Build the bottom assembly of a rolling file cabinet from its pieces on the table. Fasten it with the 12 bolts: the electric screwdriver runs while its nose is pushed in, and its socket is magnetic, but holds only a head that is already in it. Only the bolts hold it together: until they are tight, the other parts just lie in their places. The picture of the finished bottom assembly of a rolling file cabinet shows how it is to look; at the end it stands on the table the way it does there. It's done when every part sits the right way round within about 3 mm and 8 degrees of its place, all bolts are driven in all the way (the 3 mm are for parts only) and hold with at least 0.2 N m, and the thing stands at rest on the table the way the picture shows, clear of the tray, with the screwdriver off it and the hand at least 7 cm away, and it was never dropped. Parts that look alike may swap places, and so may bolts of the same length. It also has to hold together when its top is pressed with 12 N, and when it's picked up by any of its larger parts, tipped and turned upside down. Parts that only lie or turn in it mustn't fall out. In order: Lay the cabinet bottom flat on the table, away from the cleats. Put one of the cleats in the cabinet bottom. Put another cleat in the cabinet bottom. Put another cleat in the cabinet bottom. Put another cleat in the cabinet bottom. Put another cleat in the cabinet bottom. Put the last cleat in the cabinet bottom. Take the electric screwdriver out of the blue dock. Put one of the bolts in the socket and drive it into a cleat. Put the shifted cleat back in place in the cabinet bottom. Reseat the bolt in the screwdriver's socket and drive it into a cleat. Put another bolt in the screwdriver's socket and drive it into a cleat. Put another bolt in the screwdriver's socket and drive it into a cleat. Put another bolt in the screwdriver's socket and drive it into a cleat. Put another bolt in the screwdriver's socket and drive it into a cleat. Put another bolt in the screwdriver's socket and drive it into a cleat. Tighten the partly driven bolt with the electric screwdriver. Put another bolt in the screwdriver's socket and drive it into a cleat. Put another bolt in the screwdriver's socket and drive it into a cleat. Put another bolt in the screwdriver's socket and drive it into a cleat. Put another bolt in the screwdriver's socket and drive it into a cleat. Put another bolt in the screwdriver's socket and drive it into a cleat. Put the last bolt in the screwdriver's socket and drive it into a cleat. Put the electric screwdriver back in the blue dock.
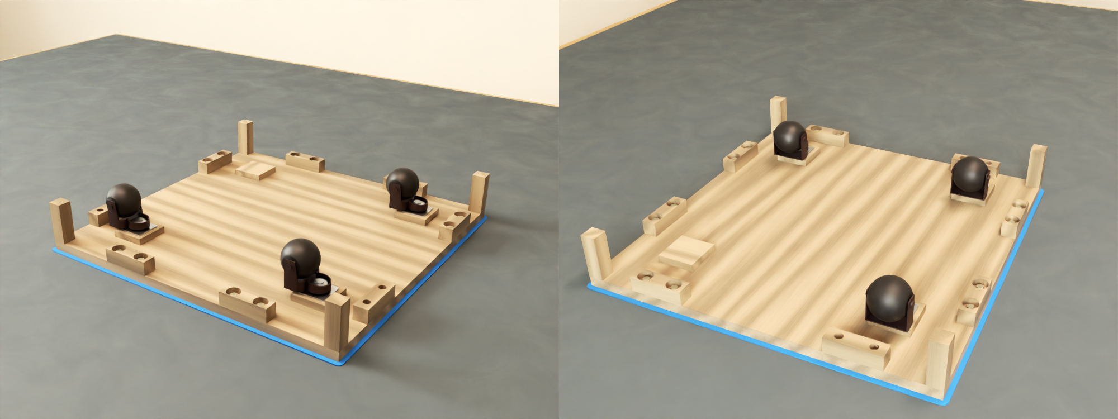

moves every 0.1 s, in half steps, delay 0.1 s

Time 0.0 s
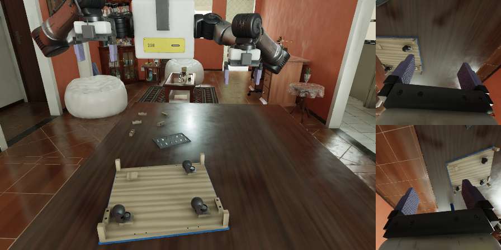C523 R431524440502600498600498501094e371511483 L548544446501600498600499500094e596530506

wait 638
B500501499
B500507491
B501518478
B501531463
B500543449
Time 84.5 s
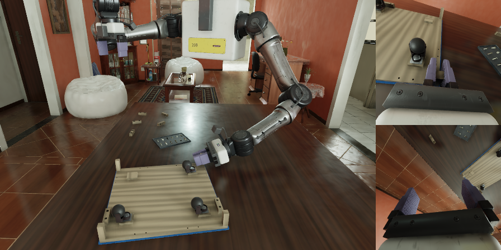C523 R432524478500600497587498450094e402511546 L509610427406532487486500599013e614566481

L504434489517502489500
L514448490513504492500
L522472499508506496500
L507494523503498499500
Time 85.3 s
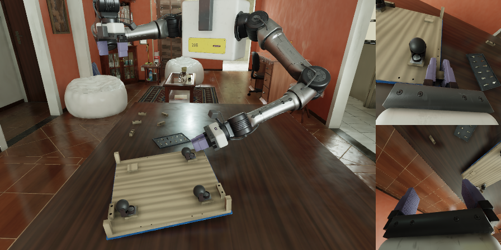C523 R432524478500600497587498450094e402511546 L507599433410540484479491597013e620544464

L459504551501484498500
L453506558500480500500
L447502556501478498500
L447498549503478499500e431512487
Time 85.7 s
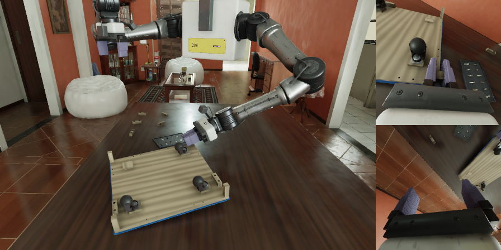C523 R432523478500600497587498450094e402511546 L499599443413540472466491594013e609538456

L445496544503478499500
L439496540503478499500
L437500542502476501500
L435500541502476501500e417538514
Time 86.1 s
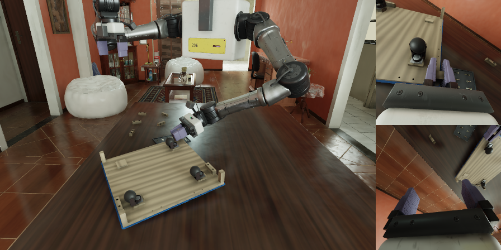C523 R432523478500600497587498450094e402511546 L488598452419541458451491587013e595542454

L434500537502474501500
L435496530502474501500
L432496525502474501500e410532528
L430496520502472501500
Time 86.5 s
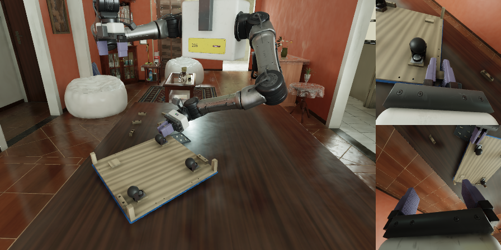C523 R432523478500600497587498450094e402511546 L474599460427540444436491576013e578551459

L426498519502472501500
R500500500 L429500516502472501500e420548561
L434498507502472501500e430548567
L446498490502474501500e442540563
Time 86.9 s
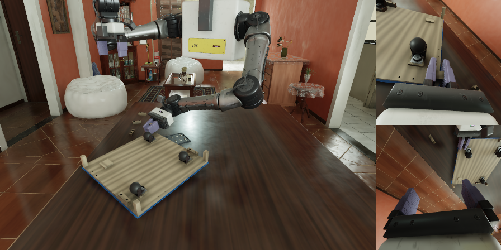C523 R432523478500600497587498450094e402511546 L460598464439540432423491563013e560558467

L471496460502476501500e469532548
L495498435502478501500e491530537
L512502417500478500500e503528528
L515502414502478501500e501524528
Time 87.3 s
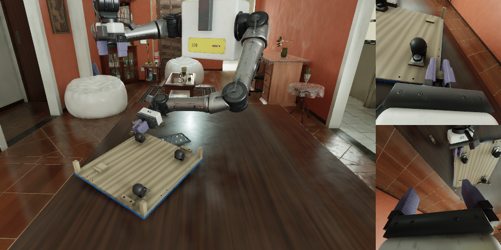C523 R432523479500600497587498450094e402511546 L452598458450541423414490551013e553565478

L510500415502480501500e495520528
L508500416502480501500e486514527
L509502425502482501500e483510524
L510502440502486501500e485506518
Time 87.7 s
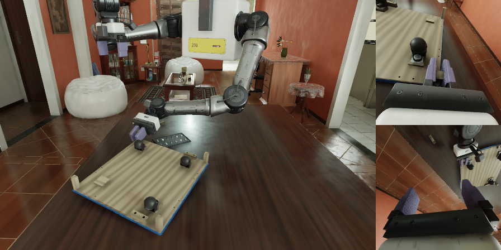C523 R432523478500600497587498450094e402511546 L453598442459540418409491541013e552568483

L510502465
hold
hold
hold
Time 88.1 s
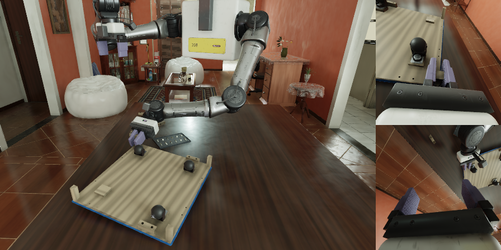C523 R432524478500600497587498450094e402511546 L455599435463540416407491536013e550569485

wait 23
L501502496503496499500
L503516499499496497500
L502532501493496496500
L501544503489496494500
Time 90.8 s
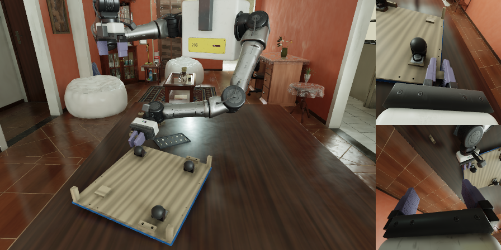C523 R432523478500600497587498450094e402511546 L454601435464539415407492536013e550569485

L499544502489496494500
L499534502493496496500
L501524503495498496500
L503516503
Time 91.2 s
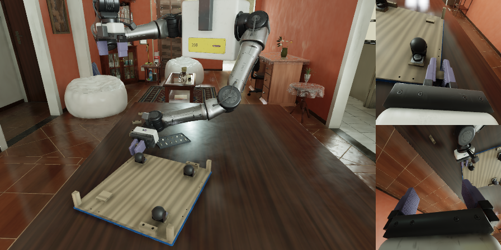C523 R432524478500600497587498450094e402511546 L454609435465534412407498536013e546570489

L503514503498498499500
L502508501
L500504500500496500500
hold
hold
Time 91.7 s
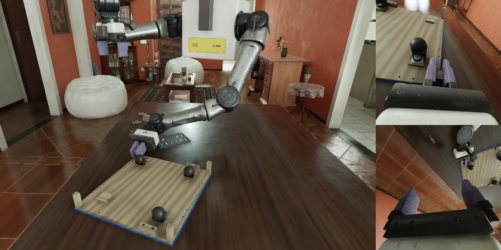C523 R432524478501600497587498450094e402511546 L454611436465532412407500536013e546570490

hold
hold
L500506500500498500521
hold
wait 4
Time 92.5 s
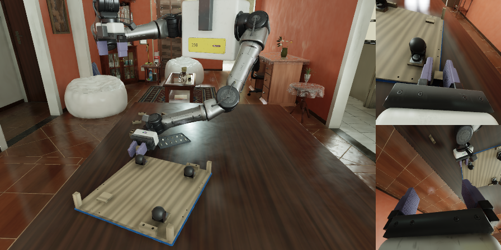C523 R432523478500600497587498450094e402511546 L454611436466532412407499536030e545570490

hold
hold
L504502508
L509494522e516508497
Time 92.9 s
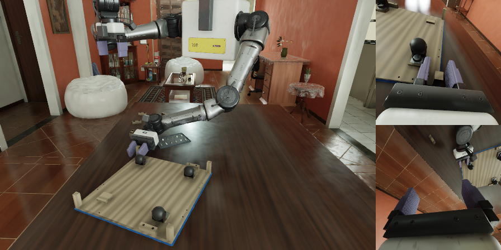C523 R432523478500600497587498450094e402511546 L454611436466532411407500535034e545570491

L515478535
L517458542
L515442537
L507432522e519500488
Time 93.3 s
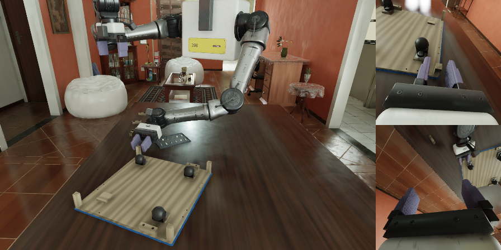C523 R432523478501600497587498450094e402511546 L457605443466532412407500536034e550573490

L502430507
L501440498
L500460500
L500482500
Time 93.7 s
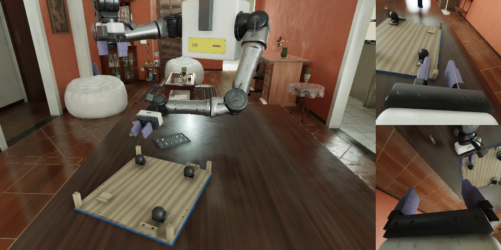C523 R432523478501600497587498450094e402511546 L458592444466532412407500536034e553573488

L500496500
hold
L500500500
hold
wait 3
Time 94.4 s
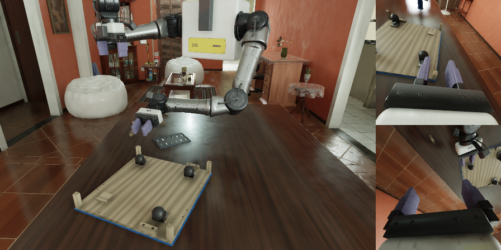C523 R432524478500600497587498450094e402511546 L458591445466532412407500536034e553572488

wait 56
L500496500
L499480502e499494491
L499464502
L497456501
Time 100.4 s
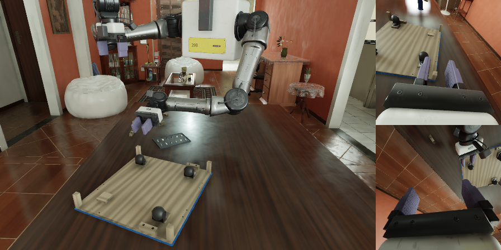C523 R432524478501600497587498450094e402511546 L458588445466532412407500536034e553572487

L499462502
L499478502
hold
hold
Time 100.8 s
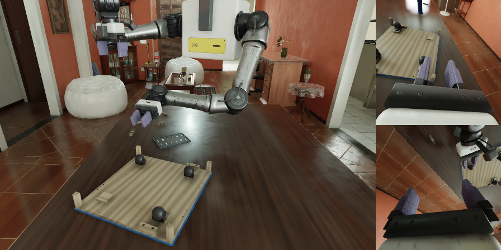C523 R432524478501600497587498450094e402511546 L458582445466532412407500536034e553571486

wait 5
L499500496500502500500
L498502489497504501500
L498502480497508501500
L498504474495510502500
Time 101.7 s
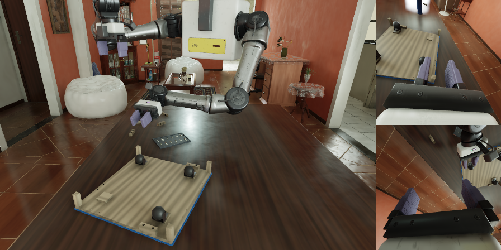C523 R432524478500600497587498450094e402511546 L458582444465532412407500537034e554571485

L500504468494514504500
L500506464492518504500e526500486
L502506458492520504500
L504508457492522504500e531498483
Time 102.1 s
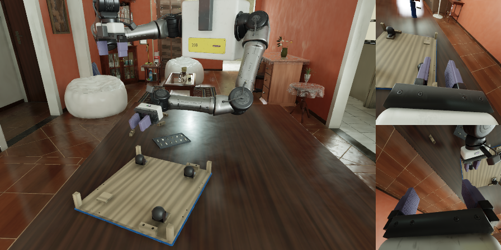C523 R432524478500600497587498450094e402511546 L457583438456527414411499545034e557570482

L507506454492526504500
L510508453490528503500e541494478
L515506450490530503500e543494479
L520508454491532501500
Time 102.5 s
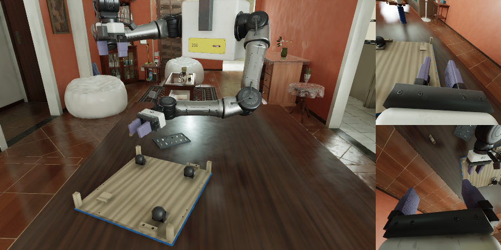C523 R432524478501600497587498450094e402511546 L458584428441521422420500560034e565569478

L526506454491534501500e550488477
L532506456492536499500
L539506461492538499500e553486480
L547506463492538497500
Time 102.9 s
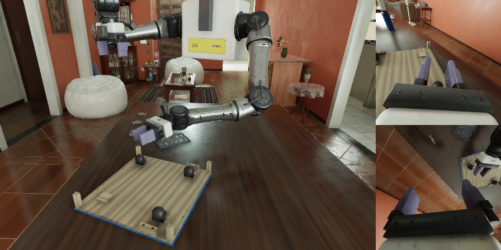C523 R432523478501600497587498450094e402511546 L463585418424516437436504577034e574566473

L553508468495540496500
L560506472497540497500
L567504477498540495500
L575504484498540493500
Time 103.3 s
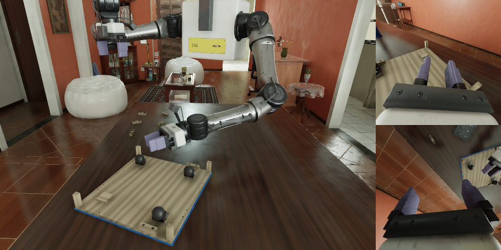C523 R432524478501600497587498450094e402511546 L473586411410515459460508591034e585563469

L581500486498538493500
L584500489500538494500
L587498494503538492500
L589496499503536492500e545476492
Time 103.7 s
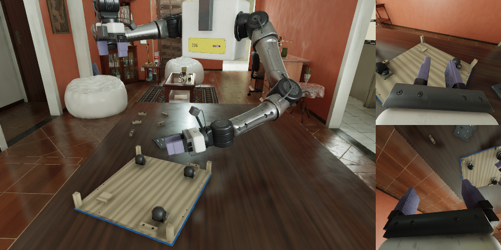C523 R432524478501600497587498450094e402511546 L489587408403520485487511598034e597558466

L591494500503534491500
L590494503505532491500
L585490504505528491500e537478496
L583490505506526494500
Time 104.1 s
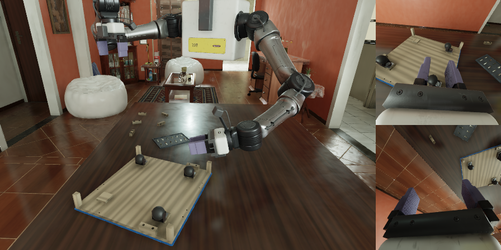C523 R432524478501600497587498450094e402511546 L507586408404526509511509599034e606552463

L578492508506524494500
L570488507504522493500
L561488506504520493500
L553490506504516495500e517490500
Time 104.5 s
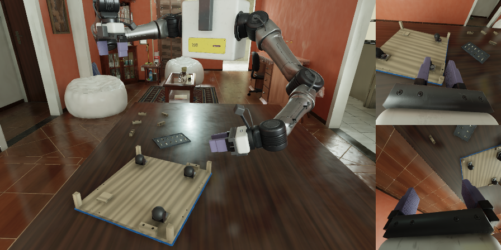C523 R432524478501600497587498450094e402511546 L523584409408530526528504596034e613548463

L542492506503512497500
L532494507503510497500
L520494503
L511496499
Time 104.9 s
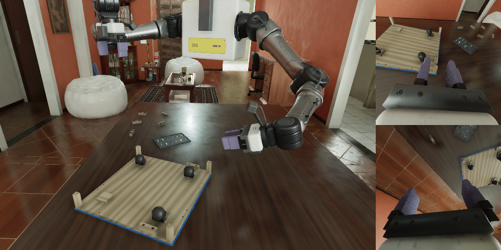C523 R432524478501600497587498450094e402511546 L532582411412532535537501593034e616545463

hold
hold
hold
hold
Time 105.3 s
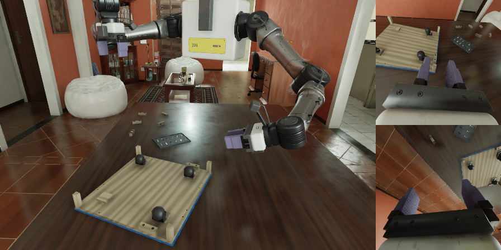C523 R432524478500600497587498450094e402511546 L534581411412532536538500593034e617545463

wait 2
L497516501501502498500
L497536501
L496560501
L497576501
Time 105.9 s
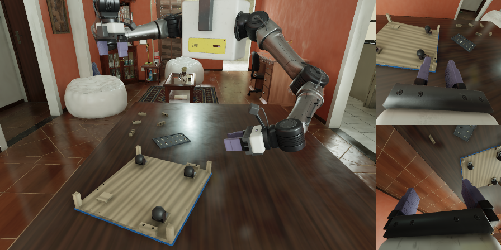C523 R432524478501600497587498450094e402511546 L534585411413532537539500592034e615546463

L492578506
L484568509
L478554509
L477542507
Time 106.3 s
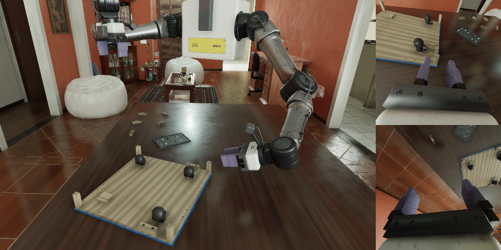C523 R432524478500600497587498450094e402511546 L532600412413532537539500592034e606552464

L484526505
L493512502
hold
hold
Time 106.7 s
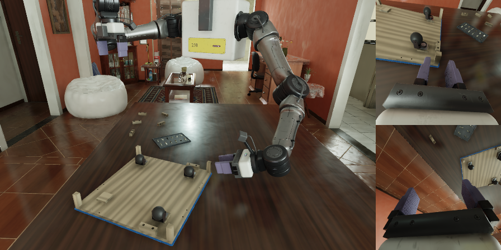C523 R432523478500600497587498450094e402511546 L528606413413532537539500592034e601555464

hold
hold
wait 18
L496500501
L481506506
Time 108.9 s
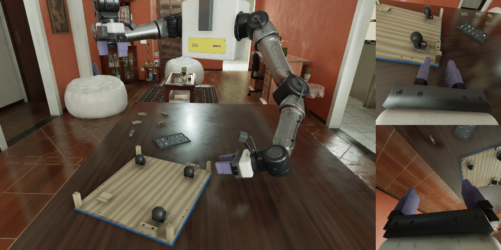C523 R432524478500600497587498450094e402511546 L529606413413533537539500592034e601555464

L464512511
L456516517
L456516517
L465512515
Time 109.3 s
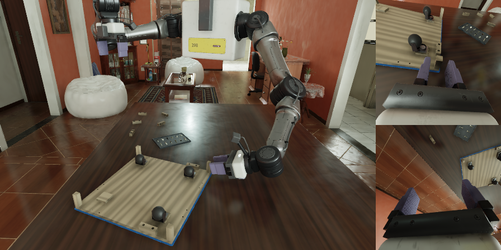C523 R432524478500600497587498450094e402511546 L523608415413533537539500592034e598557465

L470508513
L473508512
L475508510
L485506506
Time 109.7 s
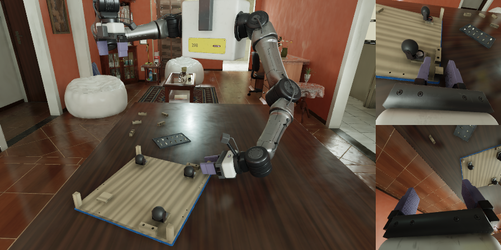C523 R432524478500600497587498450094e402511546 L516610418413533537539500592034e594559466

hold
hold
L502500501500500500466
hold
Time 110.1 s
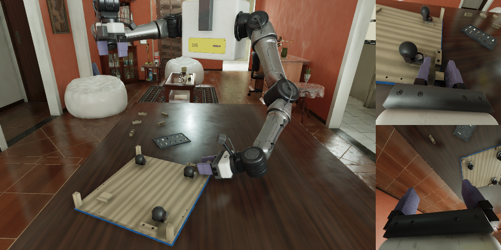C523 R432523478500600497587498450094e402511546 L514611418413533537539500592034e593559466

hold
hold
hold
hold
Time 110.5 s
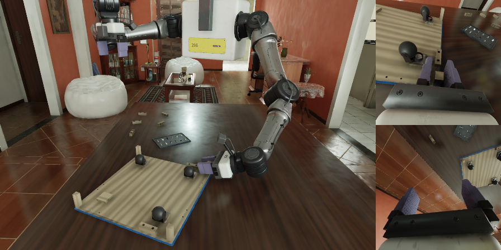C523 R432524478500600497587498450094e402511546 L514611418413532537539500592023e593559466

hold
hold
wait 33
R498504499499498502500
R497510497497494503500
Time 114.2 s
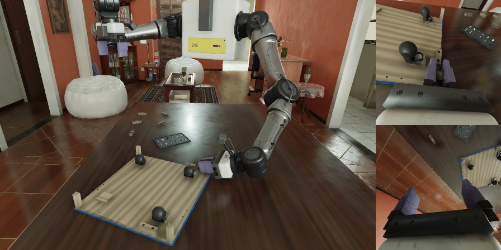C523 R432523478500600497587498450094e402511546 L514611418413532537539500592013e593559466

R494520492494490504500
R491530489491486507500e500520506
R488540485488480511500
R485548482487474514500e500532513
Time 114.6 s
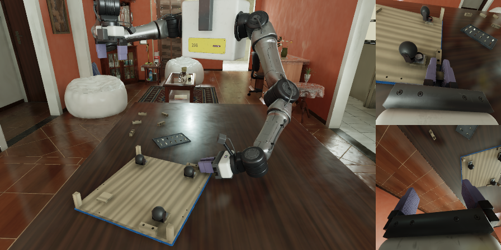C523 R431527477497600493590499456094e402513547 L514611418413532537539500592013e593559466

R482554479485468520500e501536515
R481560476483462524500e502542518
R478564478481456530500e501544522
R480564478482452534500e500548525
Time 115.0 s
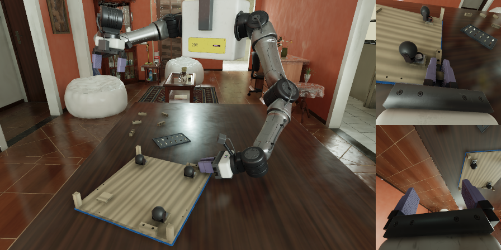C523 R427538473487597481597508476094e402520550 L514611418413532537539500592013e593559466

R480562478484446541500e503550528 Le504496495
R481562481486440548500e504550531
R486560485488436553500e505552535
R491556489490434560500e507554536
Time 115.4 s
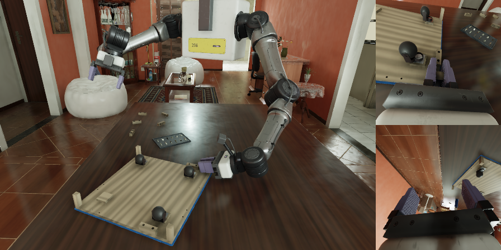C523 R422551468471588463593535511094e403530555 L514610418413532537539500592013e593558466

R497550490494436566500e510554537
R502546494499436571500e512552538
R509540499502438575500e515550537
R516536503505444578500e515548535
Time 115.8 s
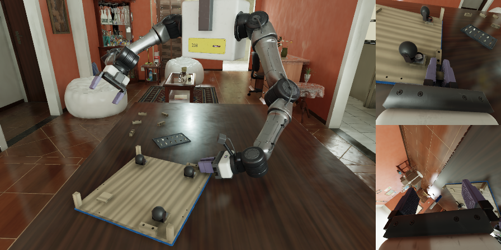C523 R421562466457570442555571545094e405541563 L514610418413532537539500592013e594558466

R521532505509448579500e519546532
R526528509511452580500e519544532
R531524513511458580500e519540530
R537522515509462579500e519538530
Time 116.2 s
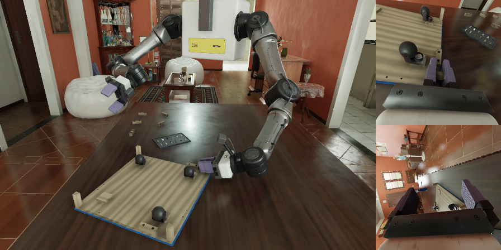C523 R424568467449547428490580559094e408550569 L514610418413532537539500592013e594558466

R543520517510466575500e522536529
R547516518509470573500e521534526
R548512521508474568500e519528525
R548512521506478563500e517526525
